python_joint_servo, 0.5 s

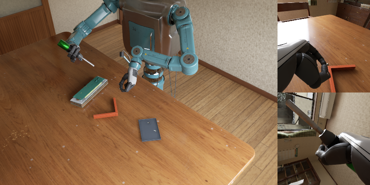R joints 59 28 -48 86 -11 10 24, 679 -42 310, 89 43 -18, -15 64 75, 0, tips 35 64 103, 20 38 67, 5 37 67. L joints 69 42 -82 124 15 -96 155, 533 158 126, 55 -40 -73, -49 -87 11, 0, tips 18 -39 106, 19 -51 108, 7 -45 63. Torso joints 256. Base. Camera 1345 928 1044, -60 -48 -64, -62 79 -1
right.servo_j([1.035, 0.482, -0.844, 1.497, -0.193, 0.177, 0.425])
right.gripper.move(0.000)
right.move_thumb(0.035, 0.064, 0.103)
right.move_index(0.020, 0.038, 0.067)
right.move_middle(0.005, 0.037, 0.067)
left.servo_j([1.209, 0.731, -1.434, 2.170, 0.256, -1.668, 2.703])
left.gripper.move(0.000)
left.move_thumb(0.018, -0.039, 0.106)
left.move_index(0.019, -0.051, 0.108)
left.move_middle(0.007, -0.045, 0.063)
torso.move(0.256)
base.move(0.000, 0.000, 0.000)

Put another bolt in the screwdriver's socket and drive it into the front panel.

right.servo_j([1.040, 0.487, -0.851, 1.499, -0.191, 0.171, 0.430])
right.move_thumb(0.034, 0.065, 0.102)
right.move_index(0.021, 0.047, 0.057)
right.move_middle(0.006, 0.045, 0.058)
left.servo_j([1.243, 0.778, -1.496, 2.235, 0.129, -1.380, 2.567])
left.move_thumb(0.018, -0.042, 0.105)
left.move_index(0.019, -0.048, 0.106)
